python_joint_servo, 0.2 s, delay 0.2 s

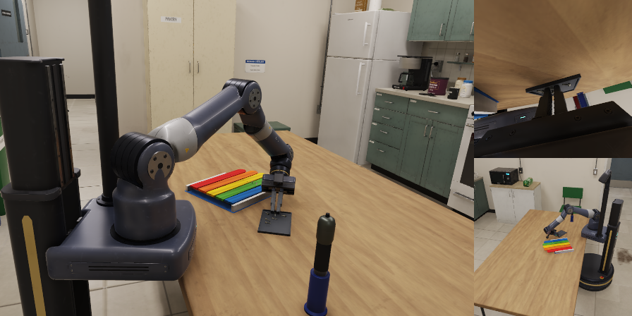R joints -48 76 51 -23 100 -23, 421 273 18, -17 -77 -61, 98 -22 0, 7. Torso joints 472. Base. Camera 234 -770 522, 5 95 -30, 100 -4 4
arm.servo_j([-0.841, 1.331, 0.890, -0.405, 1.746, -0.406])
arm.gripper.move(0.007)
torso.move(0.472)
base.move(0.000, 0.000, 0.000)

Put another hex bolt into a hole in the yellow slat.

arm.servo_j([-0.843, 1.330, 0.892, -0.408, 1.739, -0.407])
arm.gripper.move(0.000)
